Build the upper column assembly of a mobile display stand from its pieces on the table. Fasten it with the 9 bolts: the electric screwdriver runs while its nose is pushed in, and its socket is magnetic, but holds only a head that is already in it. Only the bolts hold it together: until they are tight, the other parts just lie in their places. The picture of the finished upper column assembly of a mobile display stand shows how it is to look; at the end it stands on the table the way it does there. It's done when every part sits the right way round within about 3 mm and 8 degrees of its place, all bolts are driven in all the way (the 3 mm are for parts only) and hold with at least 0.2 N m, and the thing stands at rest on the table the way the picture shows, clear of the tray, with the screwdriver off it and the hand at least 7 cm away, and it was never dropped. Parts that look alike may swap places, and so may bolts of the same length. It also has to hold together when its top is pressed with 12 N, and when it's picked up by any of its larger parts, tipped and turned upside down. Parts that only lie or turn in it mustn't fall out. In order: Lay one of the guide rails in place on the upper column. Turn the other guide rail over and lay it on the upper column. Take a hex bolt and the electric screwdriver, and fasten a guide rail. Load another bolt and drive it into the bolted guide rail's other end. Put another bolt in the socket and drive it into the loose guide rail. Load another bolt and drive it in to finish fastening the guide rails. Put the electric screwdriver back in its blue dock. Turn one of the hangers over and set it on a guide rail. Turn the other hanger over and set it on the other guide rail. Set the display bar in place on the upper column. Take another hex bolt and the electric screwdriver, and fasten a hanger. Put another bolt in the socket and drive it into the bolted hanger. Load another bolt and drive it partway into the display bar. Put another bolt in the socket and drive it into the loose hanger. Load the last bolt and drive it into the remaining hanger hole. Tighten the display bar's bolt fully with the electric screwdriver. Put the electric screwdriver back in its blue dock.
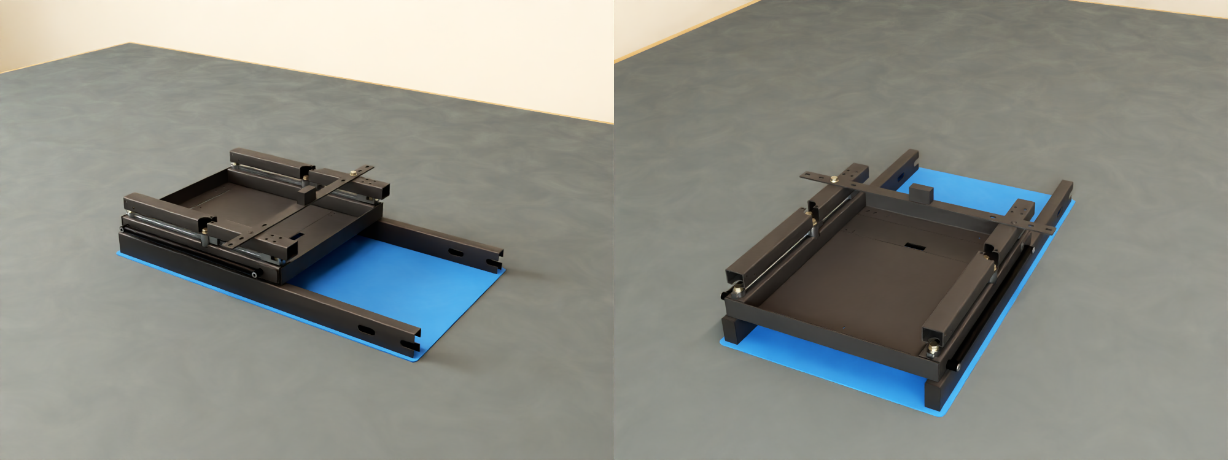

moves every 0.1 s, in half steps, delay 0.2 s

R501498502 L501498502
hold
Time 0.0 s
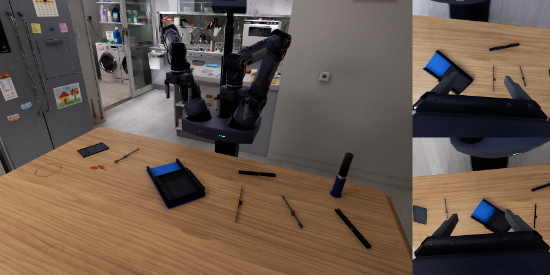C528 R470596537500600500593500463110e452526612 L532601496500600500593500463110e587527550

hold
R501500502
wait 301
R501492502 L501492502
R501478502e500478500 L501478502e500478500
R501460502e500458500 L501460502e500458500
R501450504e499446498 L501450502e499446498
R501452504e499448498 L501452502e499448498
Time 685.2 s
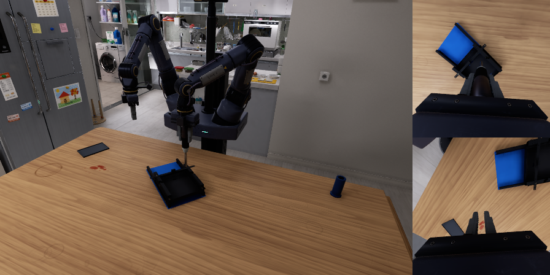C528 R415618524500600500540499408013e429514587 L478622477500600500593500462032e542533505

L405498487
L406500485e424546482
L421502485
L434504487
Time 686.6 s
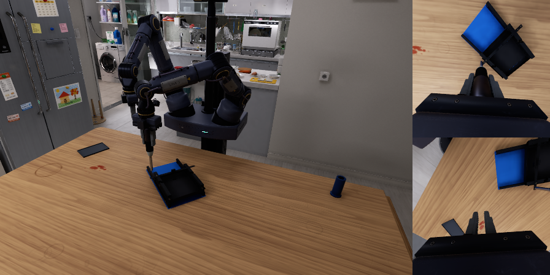C528 R415618524500600499540499408013e429514587 L444624471500600500593500462032e515547500

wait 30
L506498500
L516500498
L524502495
L529506494
L525510493
L515514496
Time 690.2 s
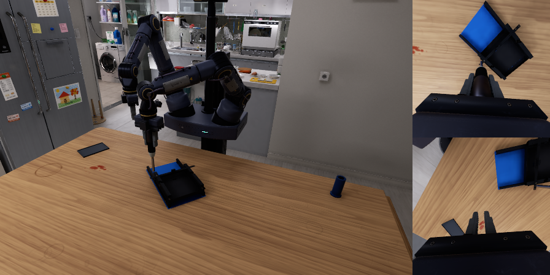C528 R415618524500600499540499408013e429514587 L447625470500600500593500462032e517547500

L506516500
L503512503
L503506503
L501500502
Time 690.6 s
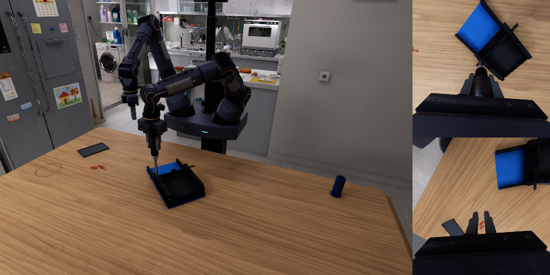C528 R415618524500600500540499408013e429514587 L450629469500600500593500462032e519547499

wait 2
L502496501
hold
L502500501
L502504501
L503508503
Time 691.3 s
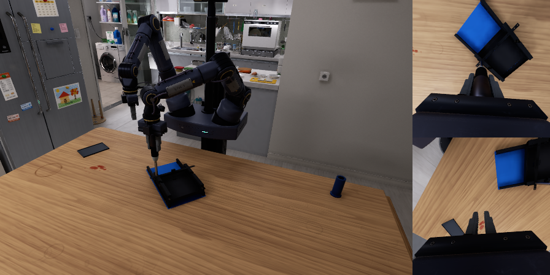C528 R415618524500600499540499408013e429514587 L450630469500600500593500462032e519547498

L503508503
L503510503
hold
hold
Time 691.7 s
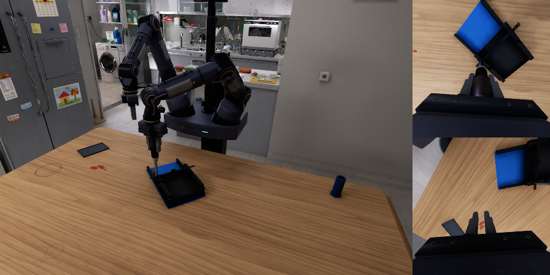C528 R415618524500600499540499408013e429514587 L450631469500600500593500462032e519547498

L502506501
hold
hold
hold
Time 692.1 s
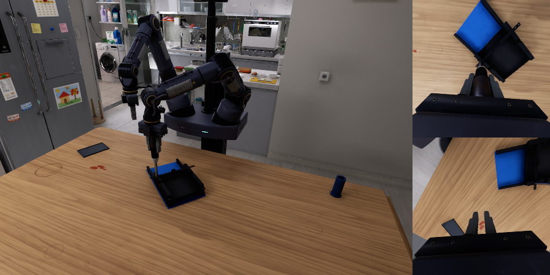C528 R415618524500600499540499408013e429514587 L450632469500600500593500462032e519548498

hold
hold
hold
Le483486519
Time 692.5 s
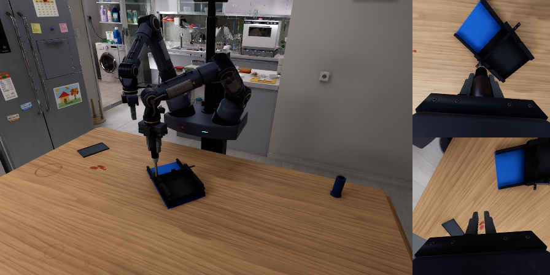C528 R415618524500600499540499408013e429514587 L450632469500600500593500462032e519548498

L503506503
L503506503
hold
R502498501
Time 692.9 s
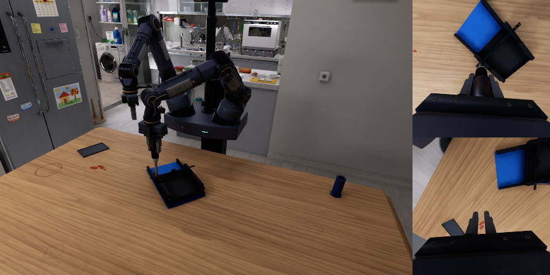C528 R415618524500600500540499408013e429514587 L450632469500600500593500462032e517545501

hold
L503508503
hold
hold
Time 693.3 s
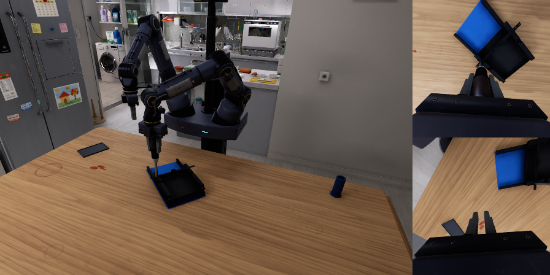C528 R415618524500600499540499408013e429514587 L450632469499600500593500462032e517545501

hold
hold
L503508503
hold
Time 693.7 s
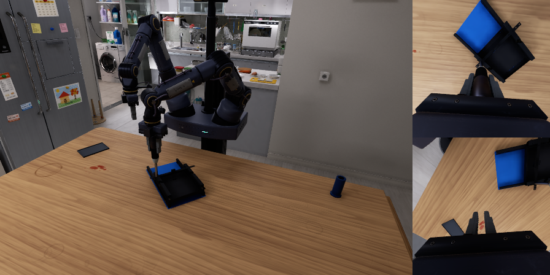C528 R415618524500600499540499408013e429514587 L450632469500600500593500462032e517545501

hold
hold
hold
hold
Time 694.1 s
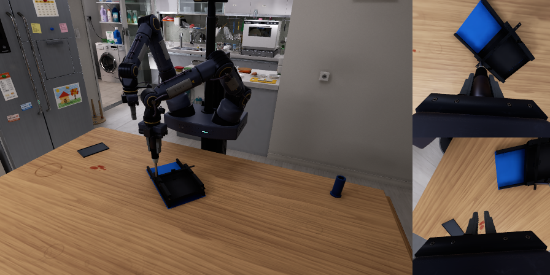C528 R415618524500600499540499408013e429514587 L450632469500600500593500462032e517546501

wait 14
L502502501
L504492501
L504474501
L504456501
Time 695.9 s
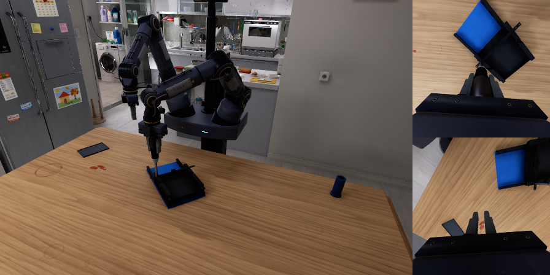C528 R415618524500600499540499408013e429514587 L450632469500600500593500462032e517545501

L513434501
L523432500
L549446499
L575464500
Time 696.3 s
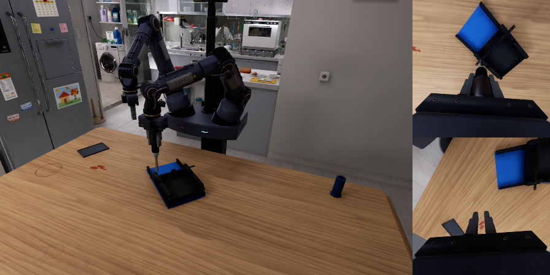C528 R415618524500600499540499408013e429514587 L452621469500600500593500462032e520541503

L599480497
L611490496
L617496494
L617496496
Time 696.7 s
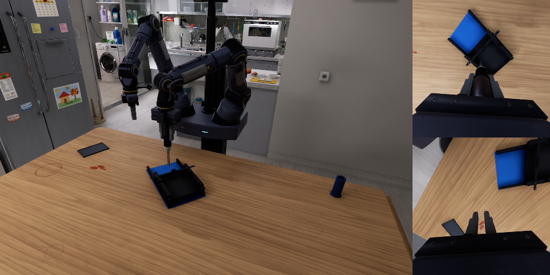C528 R415618524500600500540499408013e429514587 L467616468500600500593500462032e531535505

L620496498e584476524
L620494500
L616494501
L615494501
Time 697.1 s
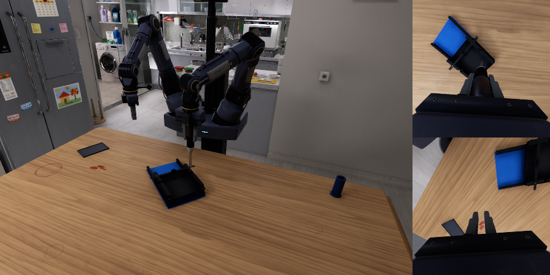C528 R415618524500600500540499408013e429514587 L491616467500600500593500462032e548528510

L613498504
L615498503
L613498504
L612498500
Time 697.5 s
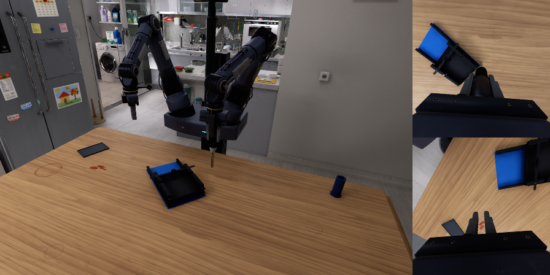C528 R415618524500600500540499408013e429514587 L515616467500600500593500462032e562523519

L612500498
L613500497
L615496497
L615492497
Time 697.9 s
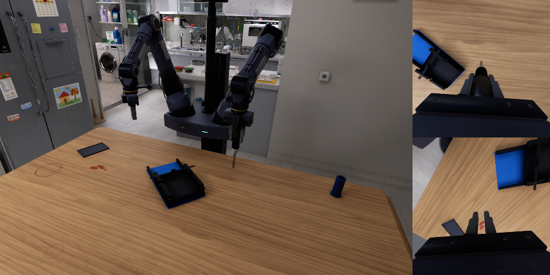C528 R415618524500600500540499408013e429514587 L538616467500600500593500462032e571521528

L615494497
L611498496
L613498496
L613496497
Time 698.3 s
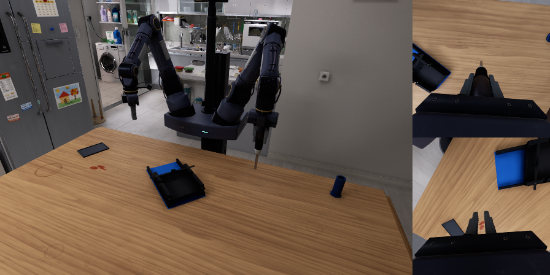C528 R415618524500600500540499408013e429514587 L562616466500600500592500462032e575520534

L613496497
L613498497
L612498498
L615498501
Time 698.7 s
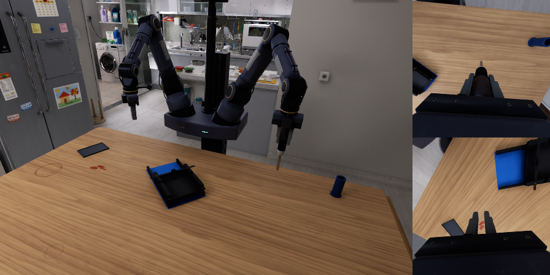C528 R415618524500600500540499408013e429514587 L586616464499600500593500462032e578521534

L610500500e533522483
L614500499
L613500497
L611498496
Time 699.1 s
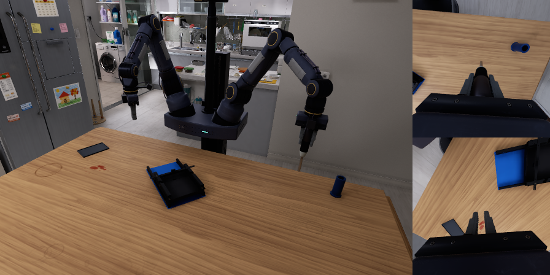C528 R415618524500600499540499408013e429514587 L610617464499600500593500462032e583524531

L615496497
L617494496
L612496498
L602496501
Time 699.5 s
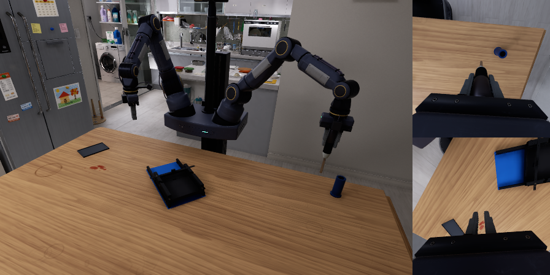C528 R415618524500600500540499408013e429514587 L634617463499600500593501462032e591532526

L577496501
L552496502
L527496501
hold
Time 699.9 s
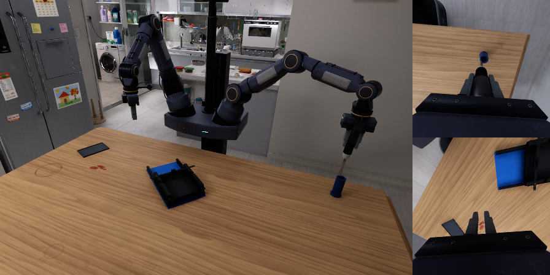C528 R416618524500600500540500408013e429514587 L653617462499600500593501462032e600543520

hold
hold
hold
hold
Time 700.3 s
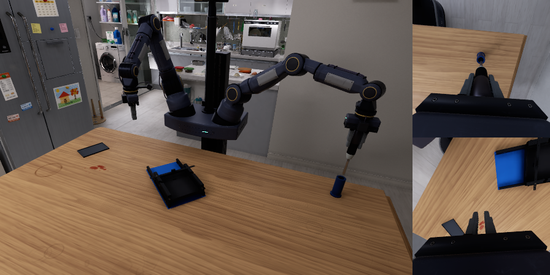C528 R415618524500600500540500408013e429514587 L655617462500600500593500462032e602546519

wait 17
L499500504
L499506504
L497514505
L497524505
L497534505
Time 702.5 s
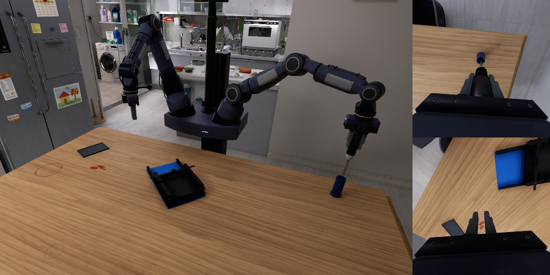C528 R415618524500600500540500408013e429514587 L655618462500600500593500462032e602546519

L497542505
L497550503
L498558501
L500558500
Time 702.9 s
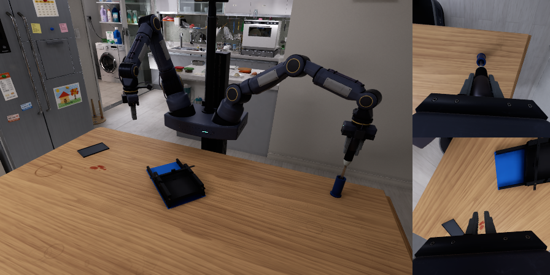C528 R415618524500600500540500408013e429514587 L655627463500600500593500462032e603548519

L499552502
L497544505
L497534503
L499522502
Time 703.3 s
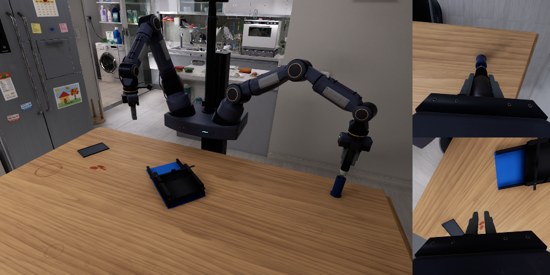C528 R415618524500600500540500408013e429514587 L655639462500600500593500462032e605552517

L499516502
L501508504
hold
L499498502
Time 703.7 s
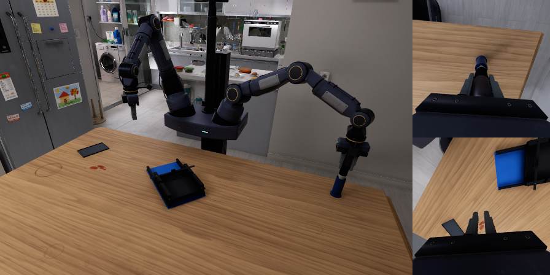C528 R415618524500600500540500408013e429514587 L655644462500600500593500462032e605554516

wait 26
L499498502500500500528
hold
hold
hold
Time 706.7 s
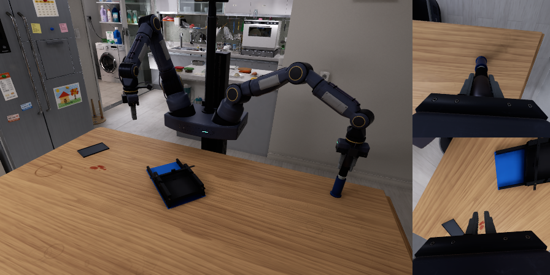C528 R415618524500600500540500408013e429514587 L655645463500600500593500462032e606555516

hold
hold
hold
hold
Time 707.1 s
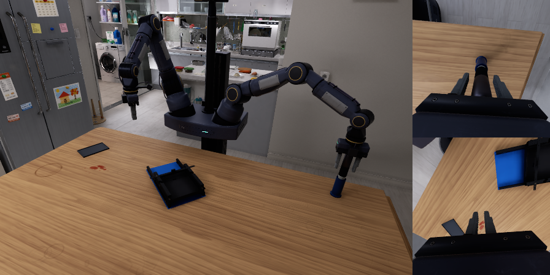C528 R415618524500600500540500408013e429514587 L655645463500600500593500462060e606555516

L499490502
L499476502
L498454501
L499432502
L499418502
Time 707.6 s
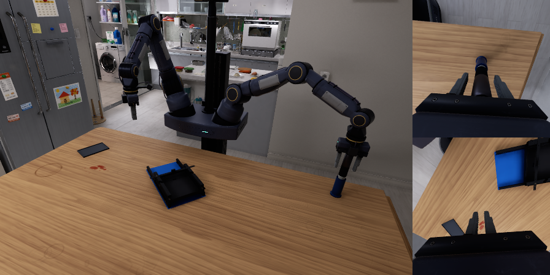C528 R415618524500600500540500408013e429514587 L655642463500600500593500462060e605553516

L501412502
L500422500
L499444502
L499468504
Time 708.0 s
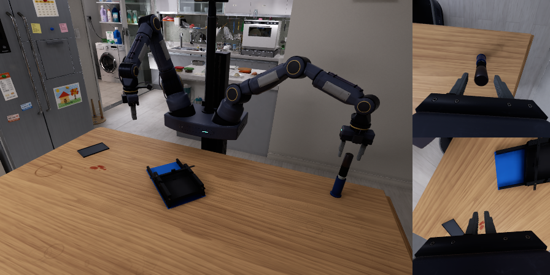C528 R415618524500600500540500408013e429514587 L655628462500600500593500462060e603548518

hold
L499496502
hold
L499498502
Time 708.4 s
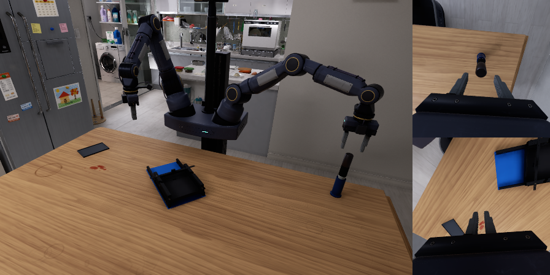C528 R415618524500600500540500408013e429514587 L655620463500600500593500462060e602547519

hold
hold
hold
hold
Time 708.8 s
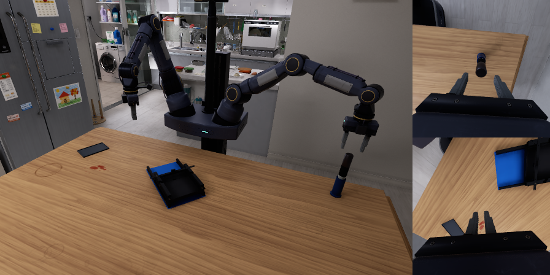C528 R415618524500600500540500408013e429514587 L655620462500600500593500462060e602547519

hold
hold
hold
hold
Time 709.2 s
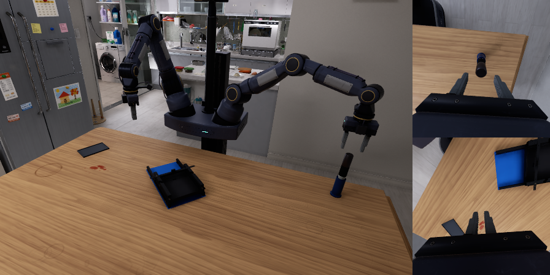C528 R415618524500600500540500408013e429514587 L655620462500600500593500462060e602547519

done
